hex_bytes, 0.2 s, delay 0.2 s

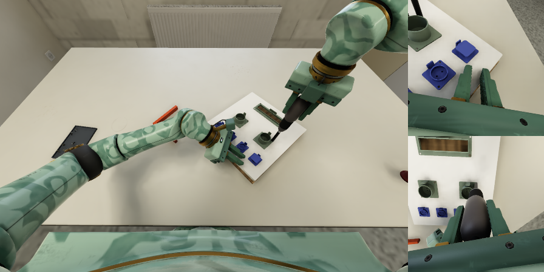R 252 312 274, 0 100 0, 82 0 -57, 34. L 121 460 196, 77 58 -28, -35 0 -94, 15. Base. Head 0 58. Camera 507, 0 85 53, 100 0 0

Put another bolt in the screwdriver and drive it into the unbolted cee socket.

8017F67FB800800800FFF800800800800800800DD1800800800800800
